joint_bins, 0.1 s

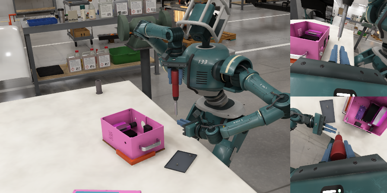R joints 131 -4 -95 76 -49 91 50, 357 108 329, 1 1 -100, 49 -87 -1, 34. L joints 72 72 -99 112 -5 53 -114, 354 136 136, -9 -99 -9, -100 9 -1, 9. Torso joints 295. Base. Camera 1348 1114 833, -58 -72 -38, -76 64 -5

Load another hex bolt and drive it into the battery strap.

127 138 127 135 126 129 124 1 128 128 128 128 128 128 128 22 128 128 128 128
